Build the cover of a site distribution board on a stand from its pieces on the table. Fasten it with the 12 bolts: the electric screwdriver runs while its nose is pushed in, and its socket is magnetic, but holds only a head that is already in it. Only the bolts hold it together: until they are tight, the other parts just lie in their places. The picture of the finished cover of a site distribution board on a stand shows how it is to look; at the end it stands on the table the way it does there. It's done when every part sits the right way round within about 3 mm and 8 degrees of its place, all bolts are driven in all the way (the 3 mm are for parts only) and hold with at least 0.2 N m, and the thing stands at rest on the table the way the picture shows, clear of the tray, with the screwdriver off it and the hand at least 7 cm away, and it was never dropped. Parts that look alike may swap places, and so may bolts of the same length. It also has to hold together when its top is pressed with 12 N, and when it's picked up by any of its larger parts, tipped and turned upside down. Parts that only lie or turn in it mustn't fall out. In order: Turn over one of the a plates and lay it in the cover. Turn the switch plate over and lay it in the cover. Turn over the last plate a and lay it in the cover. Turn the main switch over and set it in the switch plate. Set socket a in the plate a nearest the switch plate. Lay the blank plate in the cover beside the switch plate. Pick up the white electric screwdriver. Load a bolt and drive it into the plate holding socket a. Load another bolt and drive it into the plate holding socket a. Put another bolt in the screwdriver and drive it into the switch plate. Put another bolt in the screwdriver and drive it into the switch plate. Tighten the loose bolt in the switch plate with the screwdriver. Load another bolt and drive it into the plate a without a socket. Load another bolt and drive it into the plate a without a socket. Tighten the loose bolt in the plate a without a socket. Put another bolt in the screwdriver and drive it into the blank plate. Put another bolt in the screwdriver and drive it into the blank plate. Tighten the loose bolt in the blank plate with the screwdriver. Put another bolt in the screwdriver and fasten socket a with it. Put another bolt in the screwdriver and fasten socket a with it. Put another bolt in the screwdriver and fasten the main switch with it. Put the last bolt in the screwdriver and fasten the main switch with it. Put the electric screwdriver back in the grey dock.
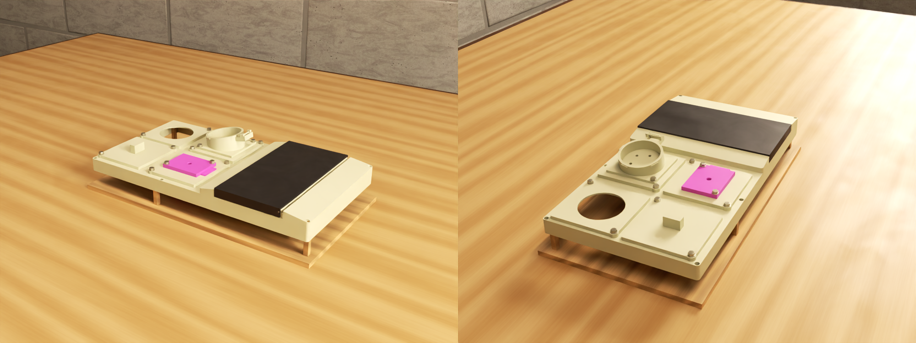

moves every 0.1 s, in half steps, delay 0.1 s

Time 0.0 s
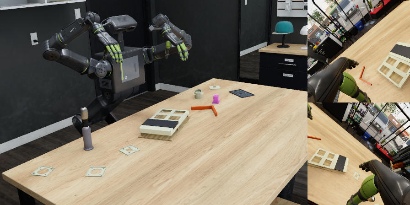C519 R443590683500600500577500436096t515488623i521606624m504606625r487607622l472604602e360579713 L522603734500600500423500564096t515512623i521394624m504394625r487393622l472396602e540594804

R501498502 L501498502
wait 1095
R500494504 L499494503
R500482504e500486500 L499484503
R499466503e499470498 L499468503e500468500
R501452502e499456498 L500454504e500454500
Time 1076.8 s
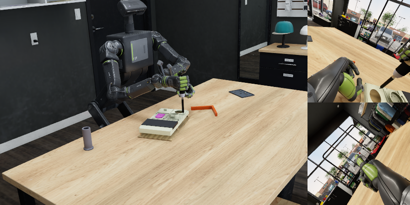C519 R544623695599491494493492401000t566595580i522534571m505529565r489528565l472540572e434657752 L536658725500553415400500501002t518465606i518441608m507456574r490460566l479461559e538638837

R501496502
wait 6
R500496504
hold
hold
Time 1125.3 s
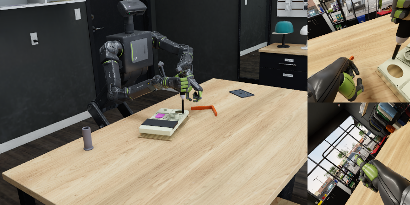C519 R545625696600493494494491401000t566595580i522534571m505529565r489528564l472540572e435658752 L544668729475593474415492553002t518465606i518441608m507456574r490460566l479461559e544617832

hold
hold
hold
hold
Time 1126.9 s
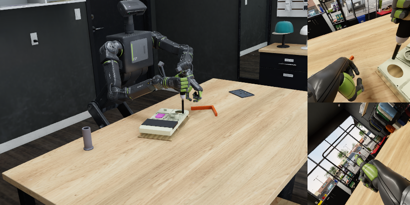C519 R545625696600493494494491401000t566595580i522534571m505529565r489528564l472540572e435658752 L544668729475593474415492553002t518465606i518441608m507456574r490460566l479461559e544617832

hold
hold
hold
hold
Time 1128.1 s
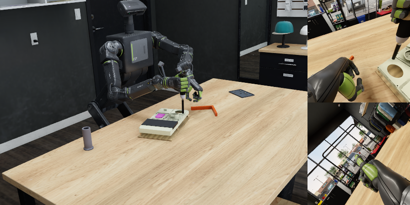C519 R545625696600493494494491401000t566595580i522534571m505529565r489528564l472540572e435658752 L544668729475593474415492553002t518465606i518441608m507456574r490460566l479461559e544617832

hold
hold
hold
hold
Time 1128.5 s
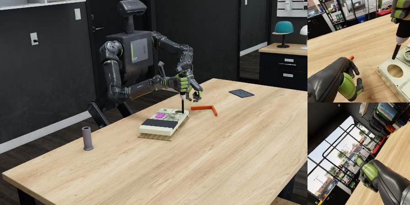C519 R545625696600493494494491401000t566595580i522534571m505529565r489528564l472540572e435658752 L544668729475593474415492553002t518465606i518441608m507456574r490460566l479461559e544617832

hold
hold
hold
hold
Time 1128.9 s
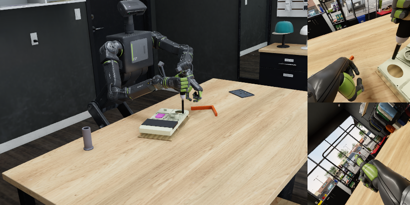C519 R545625696600493494494491401000t566595580i522534571m505529565r489528564l472540572e435658752 L544668729475593474415492553002t518465606i518441608m507456574r490460566l479461559e544617832

hold
hold
hold
hold
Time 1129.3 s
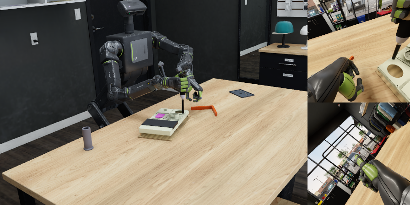C519 R545625696600493494494491401000t566595580i522534571m505529565r489528564l472540572e435658752 L544668729475593474415492553002t518465606i518441608m507456574r490460566l479461559e544617832

hold
hold
hold
hold
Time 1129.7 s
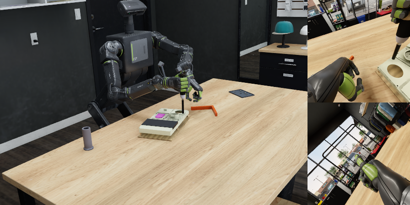C519 R545625696600493494494491401000t566595580i522534571m505529565r489528564l472540572e435658752 L544668729475593474415492553002t518465606i518441608m507456574r490460566l479461559e544617832

hold
hold
hold
hold
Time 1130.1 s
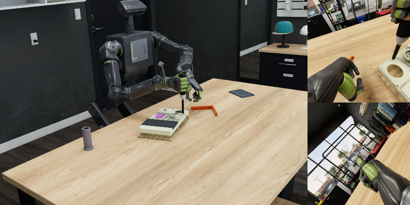C519 R545625696600493494494491401000t566595580i522534571m505529565r489528564l472540572e435658752 L544668729475593474415492553002t518465606i518441608m507456574r490460566l479461559e544617832

hold
hold
hold
hold
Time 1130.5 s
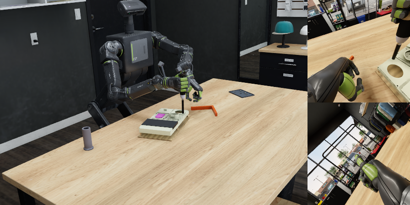C519 R545625696600493494494491401000t566595580i522534571m505529565r489528564l472540572e435658752 L544668729475593474415492553002t518465606i518441608m507456574r490460566l479461559e544617832

hold
hold
hold
hold
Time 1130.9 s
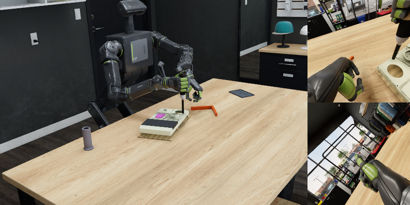C519 R545625696600493494494491401000t566595580i522534571m505529565r489528564l472540572e435658752 L544668729475593474415492553002t518465606i518441608m507456574r490460566l479461559e544617832

hold
hold
hold
hold
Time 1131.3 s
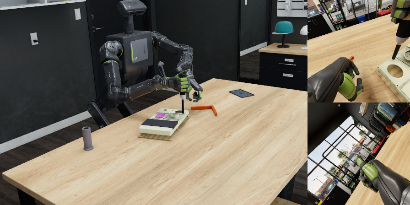C519 R545625696600493494494491401000t566595580i522534571m505529565r489528564l472540572e435658752 L544668729475593474415492553002t518465606i518441608m507456574r490460566l479461559e544617832

hold
hold
hold
hold
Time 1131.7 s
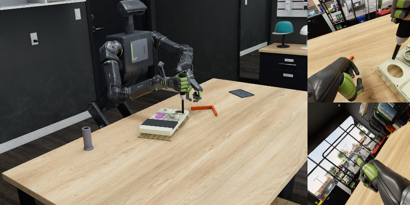C519 R545625696600493494494491401000t566595580i522534571m505529565r489528564l472540572e435658752 L544668729475593474415492553002t518465606i518441608m507456574r490460566l479461559e544617832

hold
hold
hold
hold
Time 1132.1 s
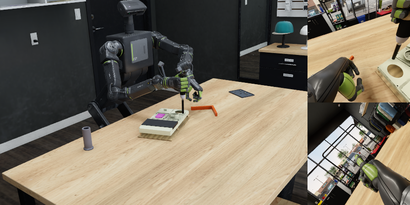C519 R545625696600493494494491401000t566595580i522534571m505529565r489528564l472540572e435658752 L544668729475593474415492553002t518465606i518441608m507456574r490460566l479461559e544617832

hold
hold
hold
hold
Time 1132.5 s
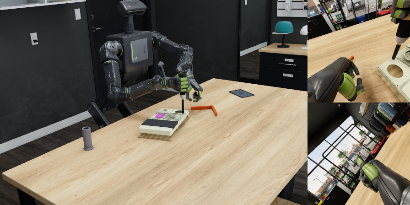C519 R545625696600493494494491401000t566595580i522534571m505529565r489528564l472540572e435658752 L544668729475593474415492553002t518465606i518441608m507456574r490460566l479461559e544617832

hold
hold
hold
hold
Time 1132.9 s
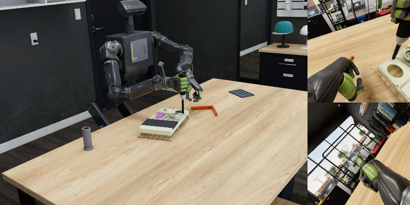C519 R545625696600493494494491401000t566595580i522534571m505529565r489528564l472540572e435658752 L544668729475593474415492553002t518465606i518441608m507456574r490460566l479461559e544617832

hold
hold
hold
hold
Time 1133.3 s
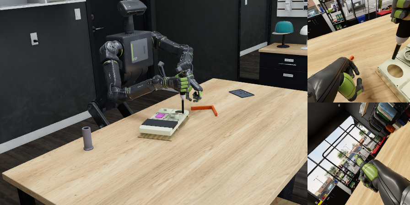C519 R545625696600493494494491401000t566595580i522534571m505529565r489528564l472540572e435658752 L544668729475593474415492553002t518465606i518441608m507456574r490460566l479461559e544617832

hold
hold
hold
hold
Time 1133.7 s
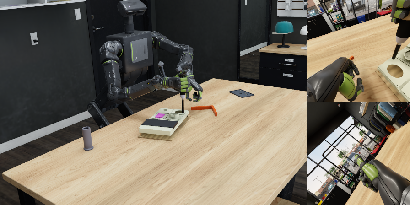C519 R545625696600493494494491401000t566595580i522534571m505529565r489528564l472540572e435658752 L544668729475593474415492553002t518465606i518441608m507456574r490460566l479461559e544617832

hold
hold
hold
hold
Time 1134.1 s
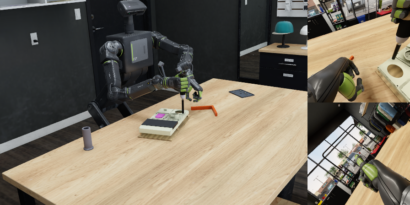C519 R545625696600493494494491401000t566595580i522534571m505529565r489528564l472540572e435658752 L544668729475593474415492553002t518465606i518441608m507456574r490460566l479461559e544617832

hold
hold
hold
hold
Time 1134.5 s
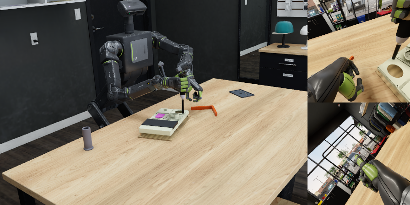C519 R545625696600493494494491401000t566595580i522534571m505529565r489528564l472540572e435658752 L544668729475593474415492553002t518465606i518441608m507456574r490460566l479461559e544617832

hold
R502506503
hold
hold
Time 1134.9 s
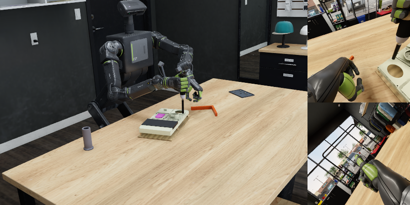C519 R545625696600493494494491401000t566595580i522534571m505529565r489528564l472540572e435658752 L544668729475593474415492553002t518465606i518441608m507456574r490460566l479461559e544617832

hold
hold
hold
hold
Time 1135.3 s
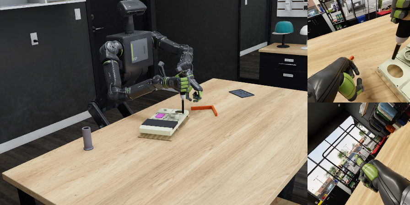C519 R545625696600493494494491401000t566595580i522534571m505529565r489528564l472540572e435658752 L544668729475593474415492553002t518465606i518441608m507456574r490460566l479461559e544617832

hold
hold
hold
hold
